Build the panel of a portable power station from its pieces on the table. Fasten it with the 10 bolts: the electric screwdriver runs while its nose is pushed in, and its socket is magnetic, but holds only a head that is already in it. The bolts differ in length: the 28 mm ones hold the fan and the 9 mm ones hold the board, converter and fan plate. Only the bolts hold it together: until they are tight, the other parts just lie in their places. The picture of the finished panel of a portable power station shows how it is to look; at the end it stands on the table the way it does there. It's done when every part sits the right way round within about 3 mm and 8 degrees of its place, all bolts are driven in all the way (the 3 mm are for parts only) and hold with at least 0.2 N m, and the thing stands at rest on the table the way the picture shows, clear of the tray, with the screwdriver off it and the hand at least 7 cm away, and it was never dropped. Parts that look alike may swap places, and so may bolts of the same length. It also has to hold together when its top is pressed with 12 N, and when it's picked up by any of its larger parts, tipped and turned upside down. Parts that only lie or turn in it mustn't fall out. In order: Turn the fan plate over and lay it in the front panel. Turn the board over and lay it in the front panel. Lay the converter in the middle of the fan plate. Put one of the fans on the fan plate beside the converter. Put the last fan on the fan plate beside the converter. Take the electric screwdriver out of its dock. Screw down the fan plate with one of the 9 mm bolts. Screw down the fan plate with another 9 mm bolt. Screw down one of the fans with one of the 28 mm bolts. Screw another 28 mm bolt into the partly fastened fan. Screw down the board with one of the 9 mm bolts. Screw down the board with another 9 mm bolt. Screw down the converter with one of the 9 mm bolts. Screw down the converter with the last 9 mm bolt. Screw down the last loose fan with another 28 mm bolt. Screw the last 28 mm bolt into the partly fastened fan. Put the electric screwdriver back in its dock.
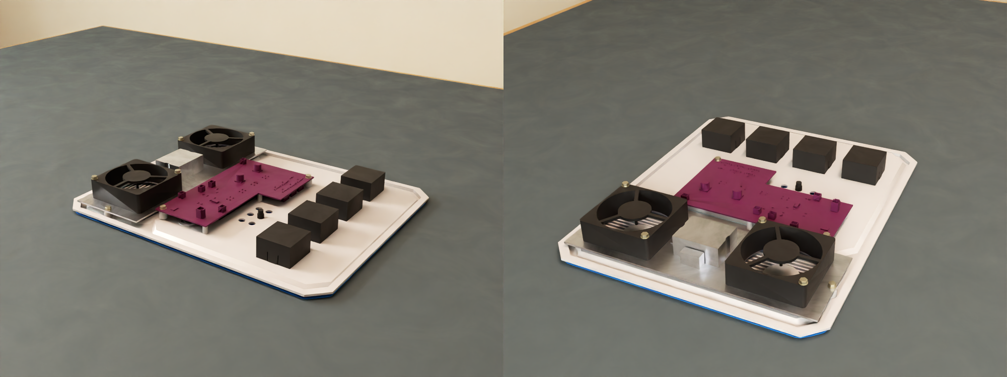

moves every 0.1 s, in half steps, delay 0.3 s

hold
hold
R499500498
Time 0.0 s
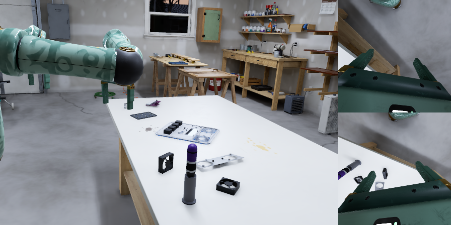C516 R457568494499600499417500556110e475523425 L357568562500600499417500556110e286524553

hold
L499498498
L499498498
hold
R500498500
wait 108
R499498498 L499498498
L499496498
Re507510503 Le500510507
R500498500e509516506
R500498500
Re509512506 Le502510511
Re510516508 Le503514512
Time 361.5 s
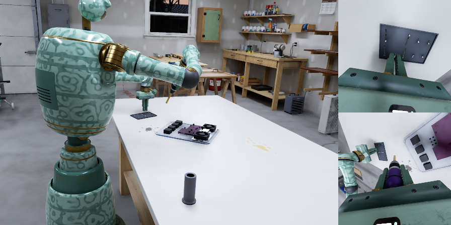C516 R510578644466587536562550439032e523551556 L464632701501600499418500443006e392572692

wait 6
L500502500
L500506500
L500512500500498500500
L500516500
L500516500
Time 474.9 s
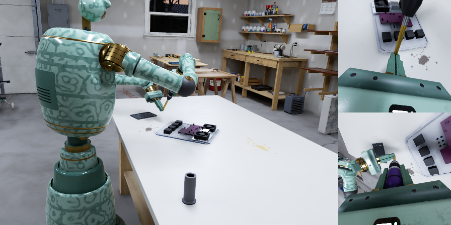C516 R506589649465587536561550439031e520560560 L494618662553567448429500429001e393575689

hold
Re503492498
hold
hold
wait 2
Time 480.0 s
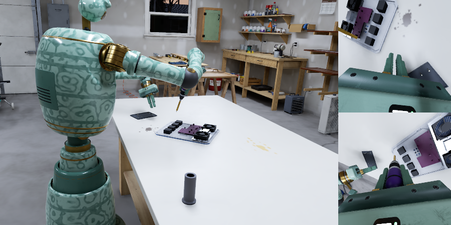C516 R525586644477595523568532434031e523552563 L478616668530583453414545524009e389570695

R563512489483500482500 L467516508529582485500
R558514489484502484500 L468518510528584488500e503506493
R552516491487502485500 L466520511526584489500
R542516491491502487500 L466520511523584491500
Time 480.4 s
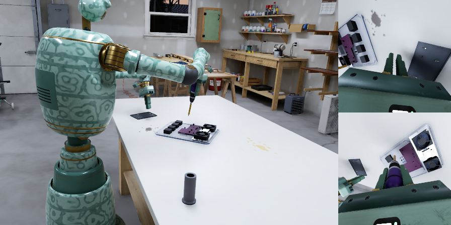C516 R536588642487598513571518432031e523549568 L472619670518590461445542572009e389569695

R530516491493500490500 L466520511521584495500
R517518493 L466520511519584496500
R508518497498500497500 L469520511516582499500
R503514498 L469522511516580501500
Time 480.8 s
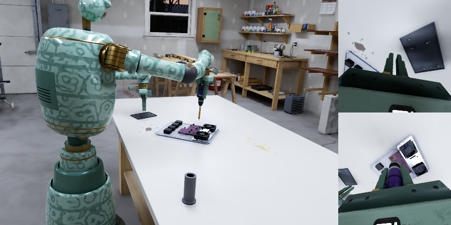C516 R549592640499600502571503430031e522548573 L464624673503596473511526596009e390570694

R500510500 L474518508511566502500
R499506498 L482512505508546502500
R497502499 L489506505506526501500
L494502502503512501500
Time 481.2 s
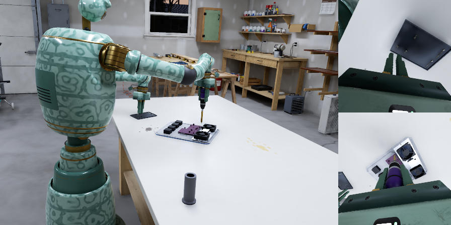C516 R551596639501600500571500430031e521550574 L458628676492599485560516578009e390571693

hold
hold
hold
hold
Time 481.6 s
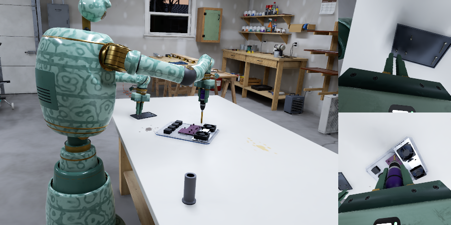C516 R551597639501600501571500430031e521551574 L456630677489599492577514562009e390572693

hold
hold
hold
hold
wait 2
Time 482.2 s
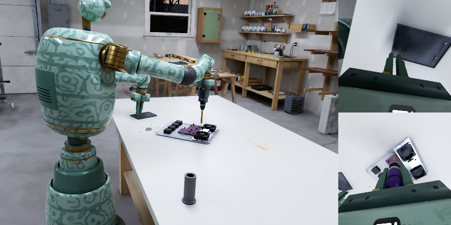C516 R551597639501600501571500430031e521551574 L456630677489599492577514563009e390572693

hold
hold
hold
hold
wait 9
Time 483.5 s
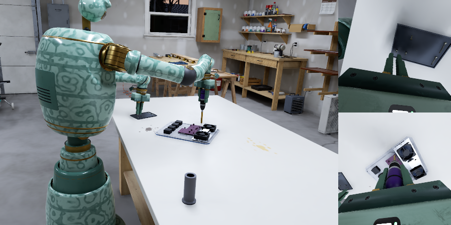C516 R551597639501600501571500430031e521551574 L456630677489599492577514563009e390572693

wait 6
L499500498
R499498498 L500504500
R499500498 L500506500
R499502498 L499512498
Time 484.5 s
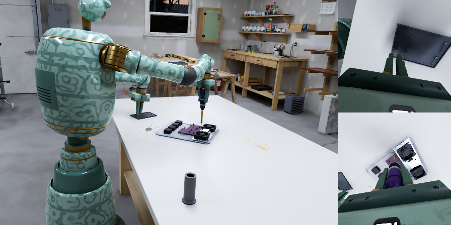C516 R551597639501600501571500430031e521551574 L456630677489599492577514563009e390572693

R499504498 L499516498
R497506499 L499518498
R497506499 L500516500
R499504498 L500512500
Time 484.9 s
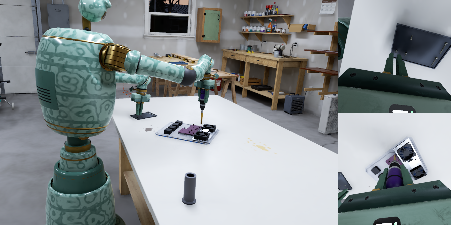C516 R551598639501600501571500430031e521551574 L456632677489599492577514563009e390573692

R499502498 L500508500
L499504498
L499502498
L500500500502500499500
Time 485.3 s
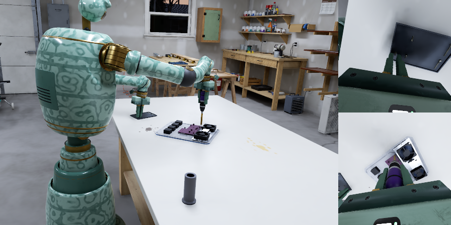C516 R551599639501600501572500430031e521552574 L456636677489599492577514563009e390574691

L501500502504500495500
L503500501506500491500
L501502502508500490500
L500502500508500490500
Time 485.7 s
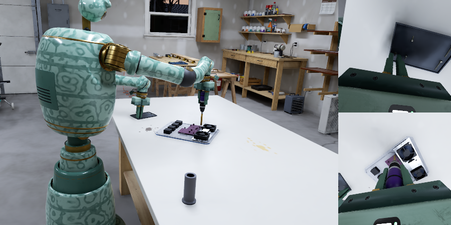C516 R551600639501600500571500430031e521552574 L456636677489599492577513563009e390575691

L500502500509500492500
L500502500505500494500
L500502500502500496500
hold
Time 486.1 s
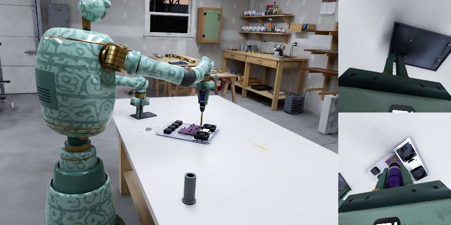C516 R551600639501600500571500430031e521552574 L456637677496600497577505563009e387576691

hold
hold
hold
hold
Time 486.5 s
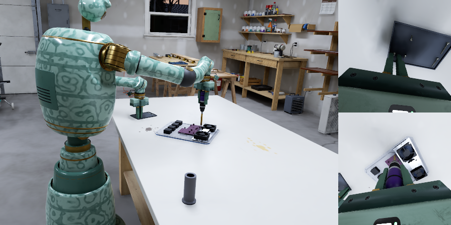C516 R551600639501600501571500430031e521552574 L457637677499600500578501563009e386577692

hold
R500498500
R500502500
R500506500
R499508498
R500508500
R500510500
hold
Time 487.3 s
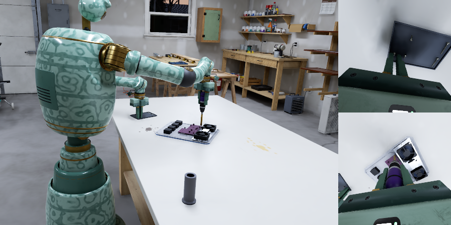C516 R551601639501600500571500430031e521553574 L457637677499600500578501563009e386577692

hold
hold
hold
R500508500
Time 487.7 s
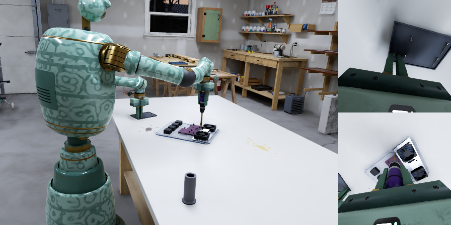C516 R551601639501600500571500430031e521553574 L457637677499600500578501563009e386577692

hold
hold
R500508500
hold
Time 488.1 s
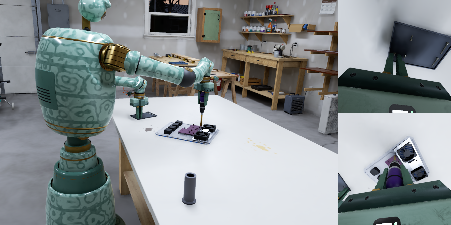C516 R551601639501600500571500430031e521553574 L457637677499600500578501563009e386577692

hold
R499508498
hold
R500508500
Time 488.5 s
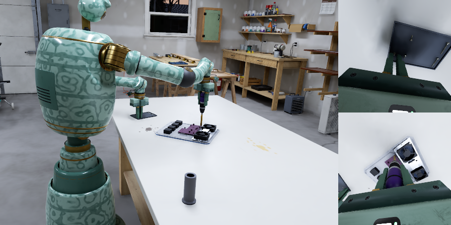C516 R551602639501600500572500430031e521553574 L457637677499600500578501563009e386577692

R500508500
R500508500
hold
hold
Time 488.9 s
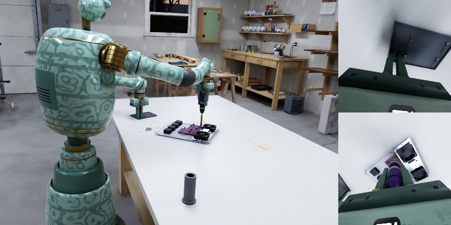C516 R550602639501600500572500430031e521553574 L457637677499600500578501563009e386577692

hold
R500510500
hold
hold
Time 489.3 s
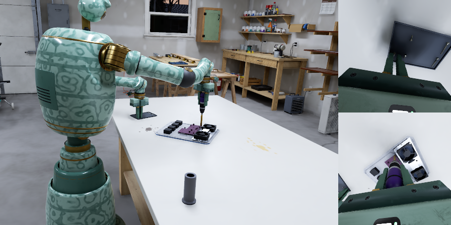C516 R551602639501600500572500430031e521553574 L457637677499600500578501563009e386577692

hold
hold
hold
hold
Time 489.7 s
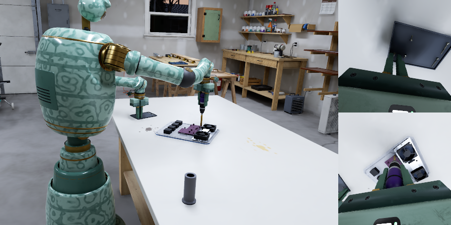C516 R551602639501600500572500430031e521553574 L457637677499600500578501563009e386577692

hold
hold
R499510498
hold
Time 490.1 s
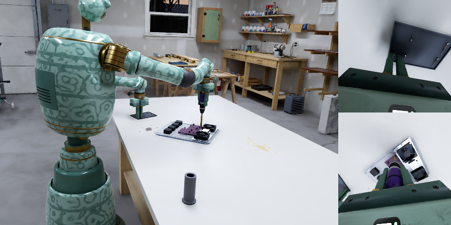C516 R551602639501600500572500430031e521553574 L457637677499600500578501563009e386577692

R500508500
R500508500
hold
hold
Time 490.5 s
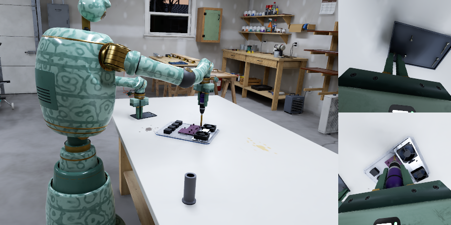C516 R550602639501600500572500430031e521553574 L457637677499600500578501563009e386577692

hold
hold
hold
hold
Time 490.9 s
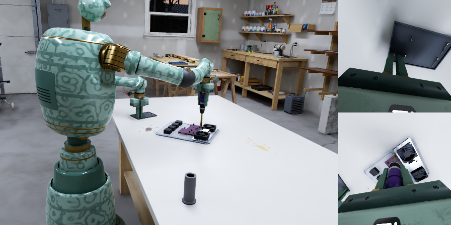C516 R550602639501600500572500430031e521553574 L457637677499600500578501563009e386577692

Re489530505 Le503480512
hold
R500510500
hold
hold
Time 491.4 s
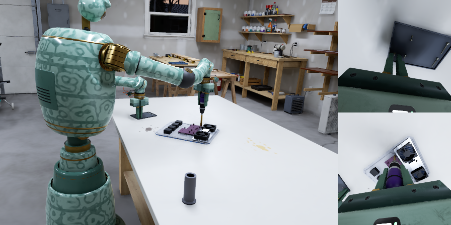C516 R550602639501600500572499430031e520555575 L457637677499600500578501563009e386575693

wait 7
L500502500500500500491
R500504500
R500498500
R500488500
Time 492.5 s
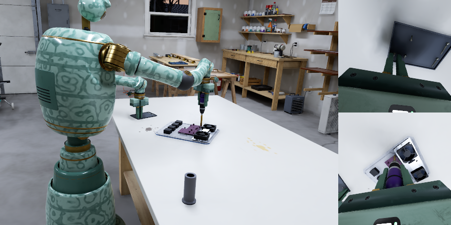C516 R551603639501600500572500430031e519557575 L456637677499600500578501563009e387574693

R498474501
R496456501503500501500 L500500500
R484450501507500503500 L500496500
R463454503513500508500 L500488500
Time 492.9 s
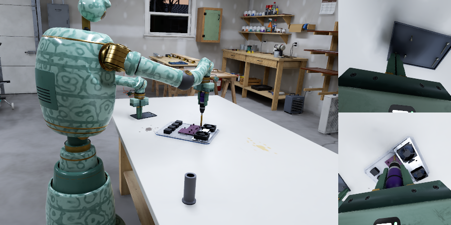C516 R551602639501600500572500430031e519556575 L457637677499600500577501563002e387574693

R441458506519500514500 L502476499500496500500
R419462509524500517500 L503468498497488499500
R407466510526500521500 L507468493490474500500
R403466511524498525500 L517474489484456501500
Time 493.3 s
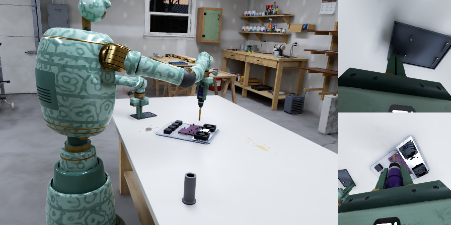C516 R548594640499600504571503430031e521553572 L457637677499600500577501563002e387574694

R406466511522498529500 L524480486479444502500
R410468511520500530500 L526482485478438503500
R419472509516500528500 L525484483476436504500
R438478506512500521500 L526486485476436507500
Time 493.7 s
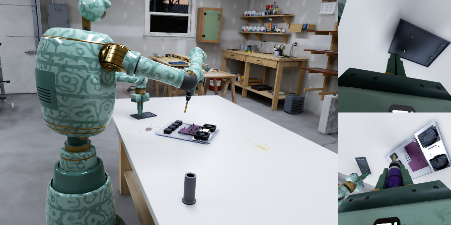C516 R531586642487597522570525433031e522555562 L458631676500600495567504574002e388571695

R462484504506500513500 L529486485477436509500
L527488486477436509500
R494494499 L527488486476434511500
R497496499501500502500 L524488486476434514500
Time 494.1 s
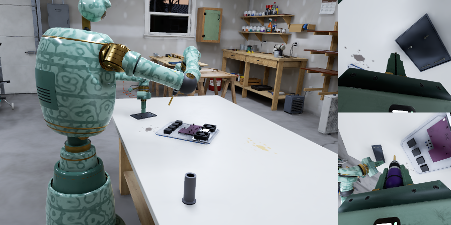C516 R512580644468588535562548438031e521557558 L465627672503597476521523595002e391570694

L527486486476434514500
L527488486474436515500
L525488487474436518500
L525488487474436518500
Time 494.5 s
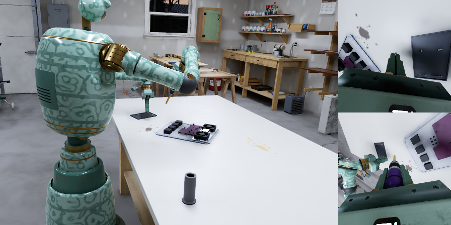C516 R510579645465587536561550439031e521557558 L471624669509592462471539588002e393569693

R499498498 L528488488474436518500
L528490488472438519500
L526490489472440519500
L526492489473440521500
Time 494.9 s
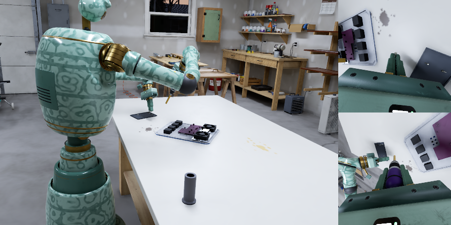C516 R510579645465586536561550439031e521557558 L477622667518586452430546555002e394569692

L526492492473440521500
L526494492470440520500
L525494490469440519500
R498500501 L525494490469442519500
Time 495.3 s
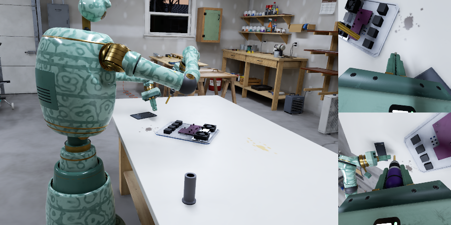C516 R510579645465586536561550439031e521557558 L483620665529579446408539507002e395570692

R497504502 L525494490469444519500
R493510505 L524496493469448519500
R492516506 L520496494476458514500
R488522508 L514496495484472509500
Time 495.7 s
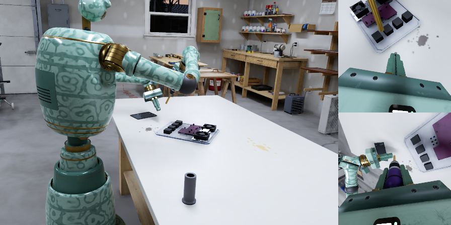C516 R510579645465586536561550439031e521558558 L488619663541573445410524464002e394571691

R488522511 L506498498492484506500
R490516507
R495508503 L499498498500498500500
R497502499
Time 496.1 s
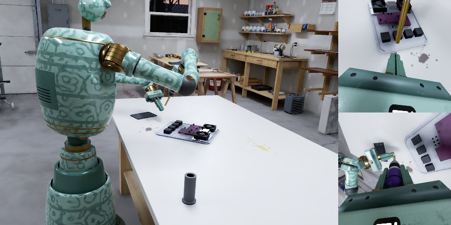C516 R508583646465586536561550439031e520560559 L493618661552567447427501431002e393572691

hold
hold
hold
hold
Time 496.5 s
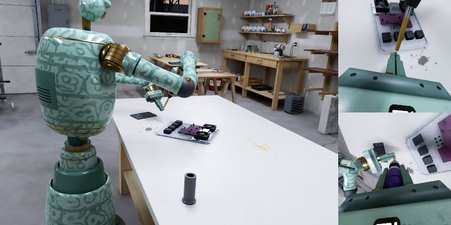C516 R507586647465586536561550439031e520562560 L494618661553567448430500429002e393572691

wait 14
R498498501
R497502502
R497504502
R495506503
R495506503
R494508502
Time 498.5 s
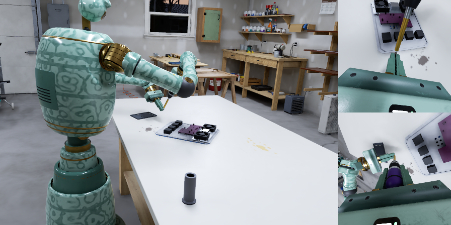C516 R507586648465586536561550439031e520562560 L494618661553567448430500429002e393572691

R494508502
R495508503
R495510503
R495510503
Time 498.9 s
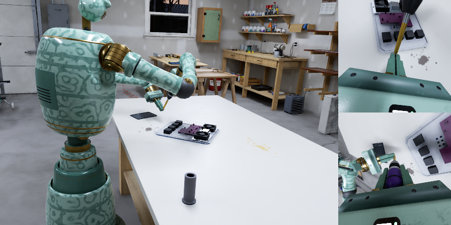C516 R506588648465586536561550439031e519563561 L493618661553567448430500429002e393573691

R494508502
L502490496
hold
R497502499
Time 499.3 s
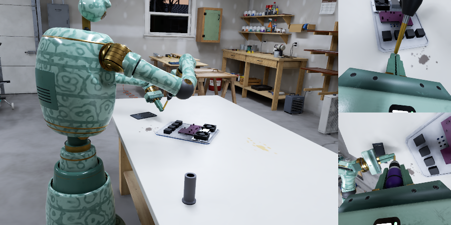C516 R506589649465586536561550439031e519564561 L493619662552568448430500429001e393573691

R499498498
R501496497
hold
R499498498
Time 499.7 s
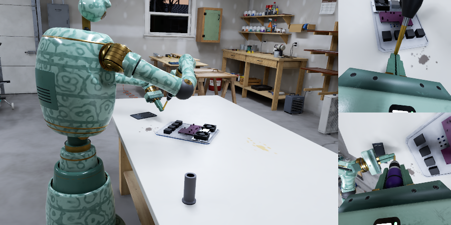C516 R505589649465586536561551439031e519564561 L493619662552568448430500429001e393573691

hold
hold
hold
hold
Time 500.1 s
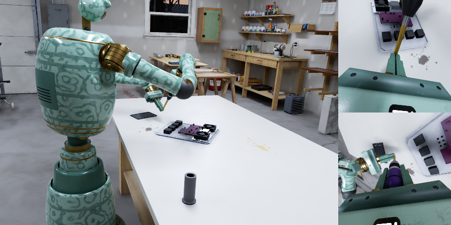C516 R506589649465586536561551439031e519564561 L493619662552567448430500429002e393572691

Re507482495
hold
hold
hold
hold
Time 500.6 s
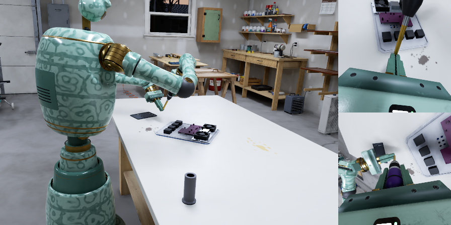C516 R506589649465586536561551439031e519562560 L493618662552567448430500429002e393572691

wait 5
L501498497499500498514
L501498497499500498511
L497500499
hold
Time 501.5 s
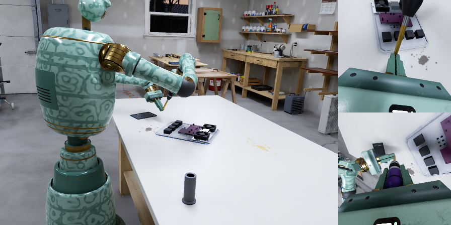C516 R506589649465586536561550439031e520561560 L493618662553567448430500429004e393572691

hold
hold
hold
hold
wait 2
